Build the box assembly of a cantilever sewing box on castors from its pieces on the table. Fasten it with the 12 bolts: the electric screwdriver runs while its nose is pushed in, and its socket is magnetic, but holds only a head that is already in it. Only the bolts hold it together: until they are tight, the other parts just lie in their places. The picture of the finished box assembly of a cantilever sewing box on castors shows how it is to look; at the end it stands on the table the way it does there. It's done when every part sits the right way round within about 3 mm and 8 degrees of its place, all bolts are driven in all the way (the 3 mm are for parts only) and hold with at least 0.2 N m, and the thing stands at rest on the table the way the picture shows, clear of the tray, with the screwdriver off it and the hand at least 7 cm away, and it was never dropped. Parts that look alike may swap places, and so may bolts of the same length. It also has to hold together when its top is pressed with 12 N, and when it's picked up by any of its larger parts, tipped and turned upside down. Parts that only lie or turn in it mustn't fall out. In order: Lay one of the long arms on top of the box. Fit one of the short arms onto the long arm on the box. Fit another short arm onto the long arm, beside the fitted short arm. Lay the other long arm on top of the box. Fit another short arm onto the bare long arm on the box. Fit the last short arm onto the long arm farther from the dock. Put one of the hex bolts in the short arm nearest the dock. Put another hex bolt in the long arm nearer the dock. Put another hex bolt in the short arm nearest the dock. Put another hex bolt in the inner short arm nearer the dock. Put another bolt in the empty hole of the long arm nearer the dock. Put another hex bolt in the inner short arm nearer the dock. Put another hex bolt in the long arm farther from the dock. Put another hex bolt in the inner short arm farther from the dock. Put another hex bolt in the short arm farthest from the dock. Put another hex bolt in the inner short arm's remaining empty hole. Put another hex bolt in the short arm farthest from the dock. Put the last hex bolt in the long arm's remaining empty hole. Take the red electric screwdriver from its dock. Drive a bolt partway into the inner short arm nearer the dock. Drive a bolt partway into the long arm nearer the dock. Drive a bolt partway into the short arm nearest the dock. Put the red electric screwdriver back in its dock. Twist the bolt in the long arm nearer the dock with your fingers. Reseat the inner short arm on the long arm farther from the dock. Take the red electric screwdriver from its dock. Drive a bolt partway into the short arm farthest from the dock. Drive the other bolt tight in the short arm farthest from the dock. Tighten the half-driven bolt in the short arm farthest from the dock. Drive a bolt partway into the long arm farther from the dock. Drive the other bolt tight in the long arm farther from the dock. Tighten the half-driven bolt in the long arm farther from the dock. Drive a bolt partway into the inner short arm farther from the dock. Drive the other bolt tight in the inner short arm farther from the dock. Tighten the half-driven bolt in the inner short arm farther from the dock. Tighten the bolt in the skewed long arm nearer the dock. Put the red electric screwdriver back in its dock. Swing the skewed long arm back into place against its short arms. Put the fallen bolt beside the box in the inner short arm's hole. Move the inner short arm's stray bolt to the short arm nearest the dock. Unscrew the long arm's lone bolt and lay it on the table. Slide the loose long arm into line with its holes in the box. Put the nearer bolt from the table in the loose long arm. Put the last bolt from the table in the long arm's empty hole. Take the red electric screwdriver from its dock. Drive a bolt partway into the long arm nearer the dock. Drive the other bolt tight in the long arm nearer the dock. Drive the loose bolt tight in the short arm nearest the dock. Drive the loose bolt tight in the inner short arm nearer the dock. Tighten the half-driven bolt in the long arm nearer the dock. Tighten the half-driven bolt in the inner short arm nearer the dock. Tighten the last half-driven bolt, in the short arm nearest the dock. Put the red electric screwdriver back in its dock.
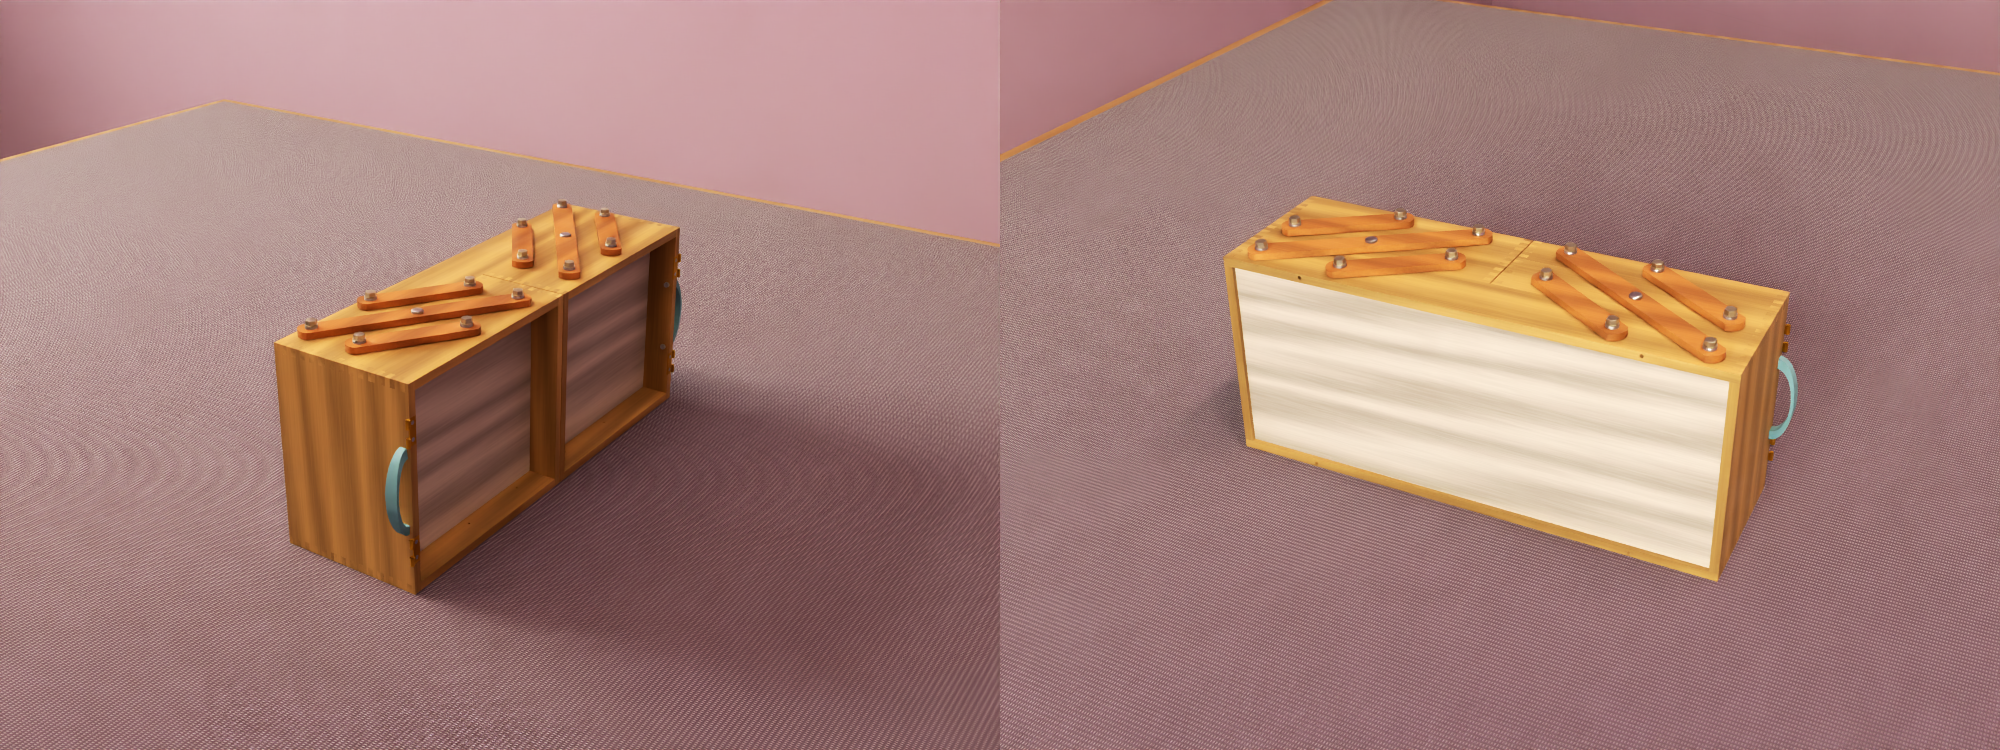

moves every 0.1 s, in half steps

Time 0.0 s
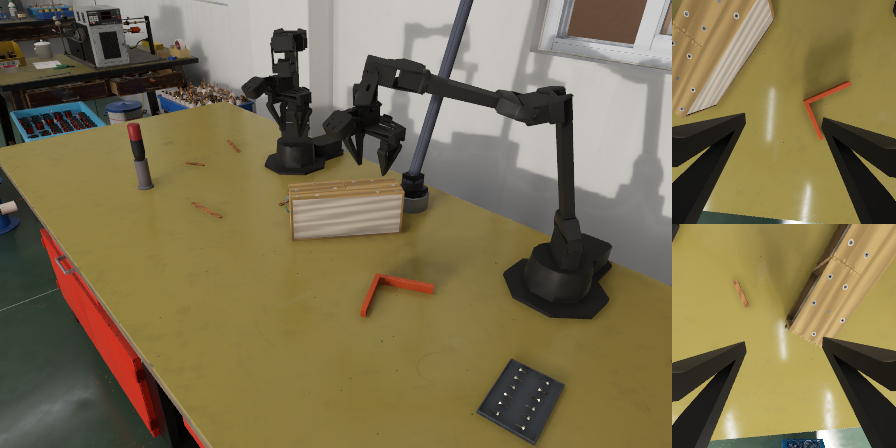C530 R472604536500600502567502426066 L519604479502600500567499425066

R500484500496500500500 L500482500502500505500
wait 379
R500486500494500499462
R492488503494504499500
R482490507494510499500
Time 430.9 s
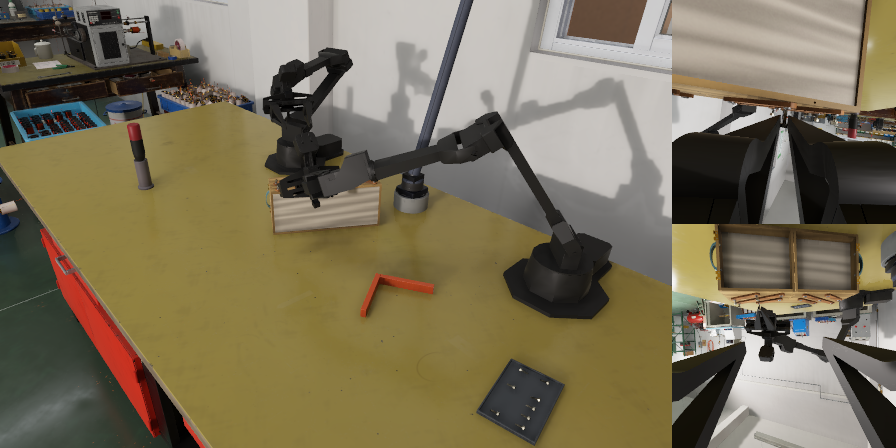C530 R476614574536536414592505540066 L479635526466546582407499462006

hold
L495490496502498501500
L495488496
hold
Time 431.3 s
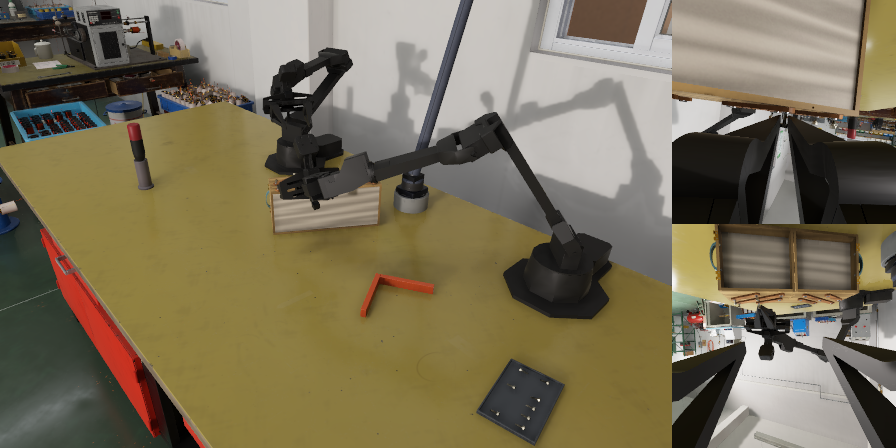C530 R476614574536536414592505540066 L479636526466546582407499462006

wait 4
L494480495502500505500
L491476496
hold
L489472495501500507500
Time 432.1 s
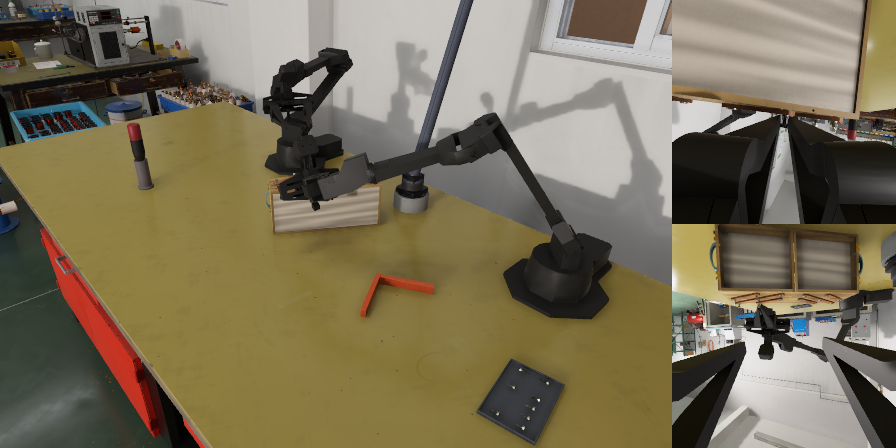C530 R476614574536536414592505540066 L479637526466546582407499463006

hold
hold
L489474495
hold
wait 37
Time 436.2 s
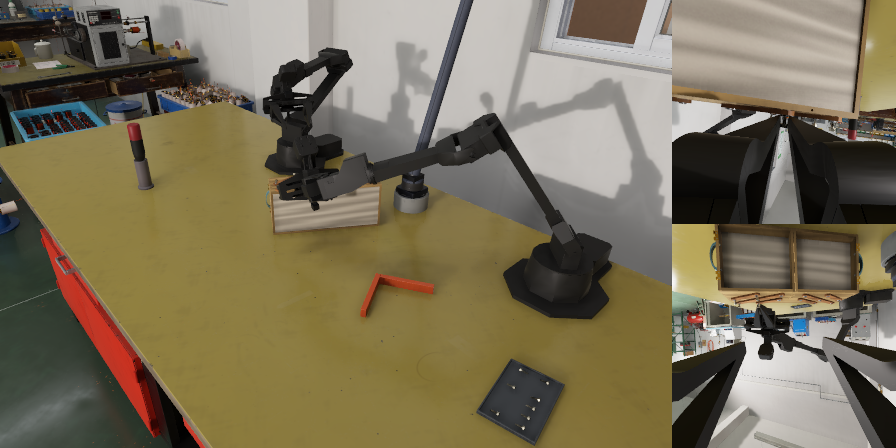C530 R476614574536536414592505540066 L479637526466546582407499463006

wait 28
L491472496504498506509
hold
hold
hold
hold
hold
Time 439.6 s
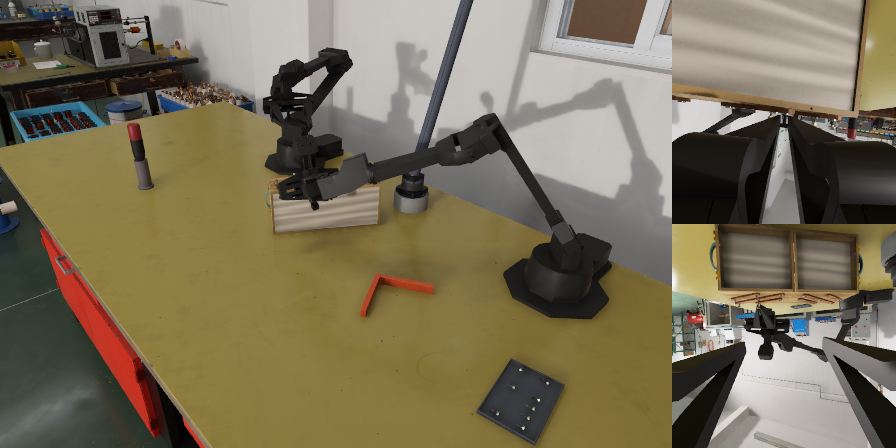C530 R476614574536536414592505540066 L479636526466545583407499462011

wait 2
L494470495
L499460493501500507500
L502452490
L506442483
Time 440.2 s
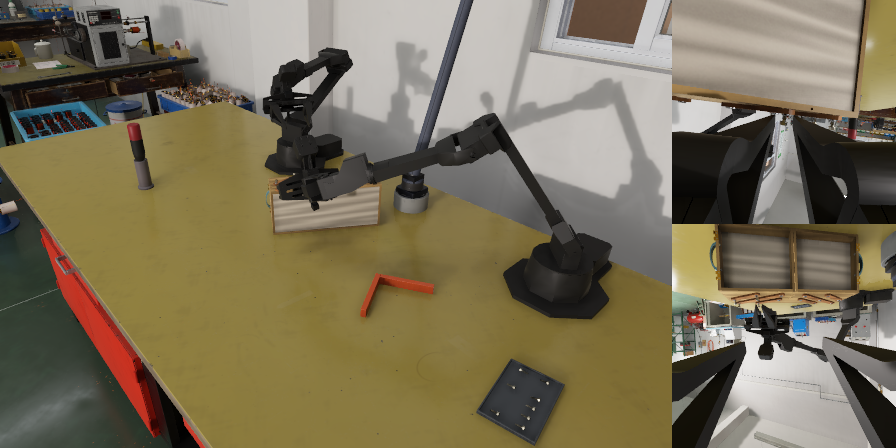C530 R476614574536536414592505540066 L479637526467545583407499463015

L510434472500496504500
L517430457503490499500
L526438442501484492496
L539448428501476483500
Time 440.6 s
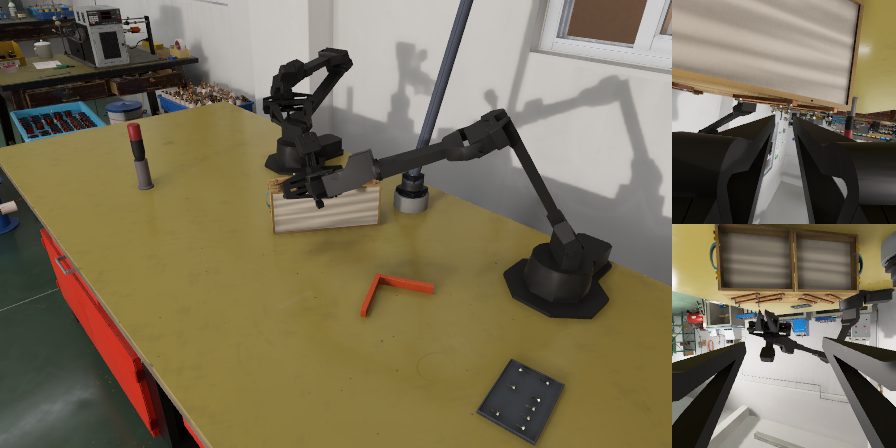C530 R476614574536536414592505540066 L482634521466547581408503460013

L552460414502468475500
L564470400502458466500
L573478390503452460500
L577484386502446455500
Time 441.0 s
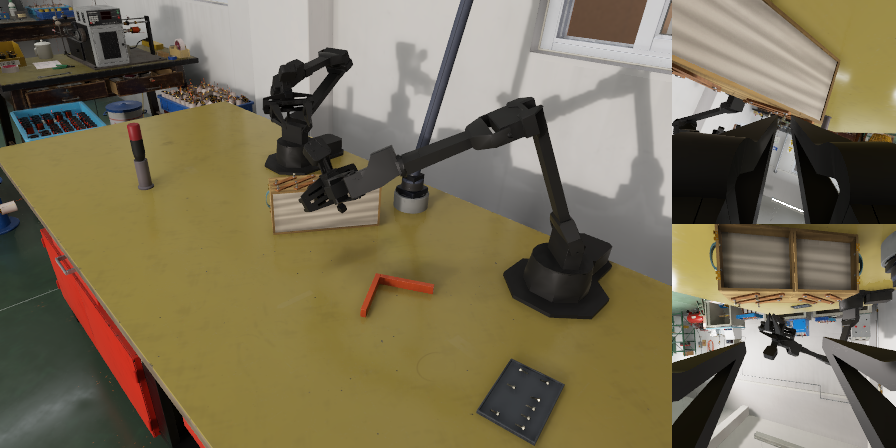C530 R476614574536536414592505540066 L492634507461555574421522442011

L581488383504444456500
L583494384504442456500
L583496382504440456500
L582498381506440457500
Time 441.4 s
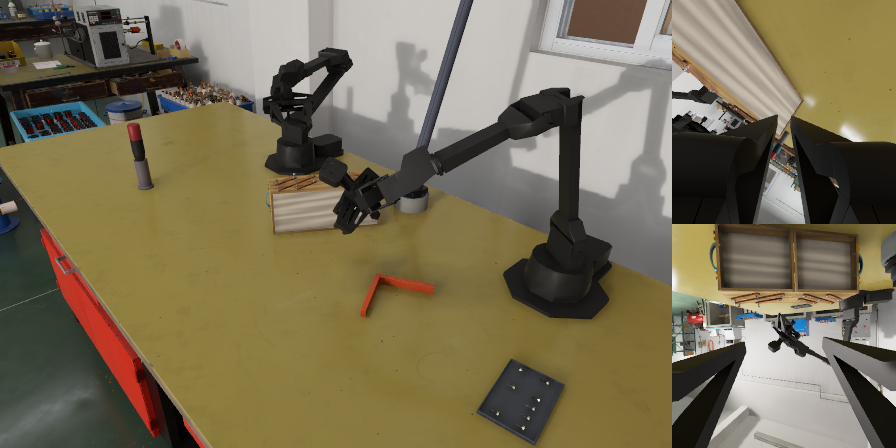C530 R476614574536536414592505540066 L505636489457565562453543423011

L582498381506438457500
L582502379508436458500
L582504379508436458500
L582506381507434459500
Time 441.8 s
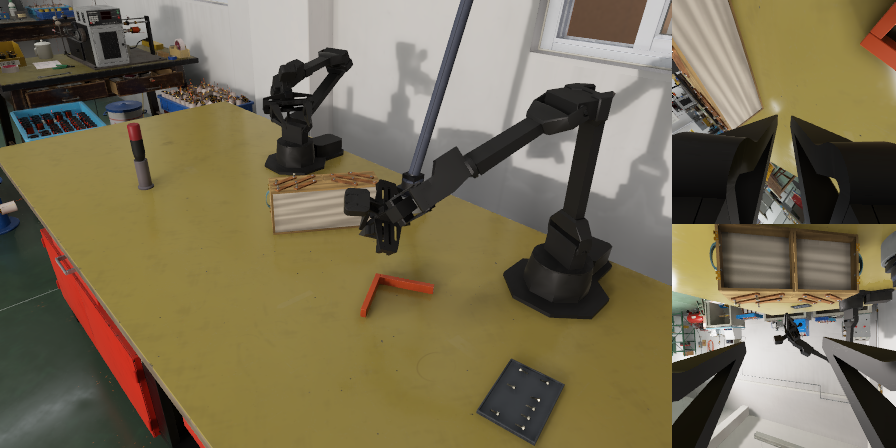C530 R476614574536536414592505540066 L518640470457575550496554416011

L584506380507432459500
L587506379506432461500
L589506380508430462500
L589508380508428462500
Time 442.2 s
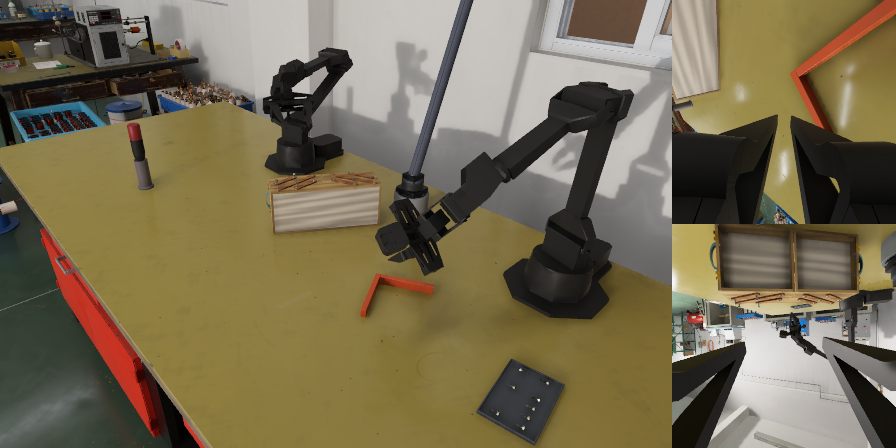C530 R476614574536536414592505540066 L532643452460583538541554426011

L590508382508428462500
L589508384507426464500
L588508386507426466500
L588510386507424466500
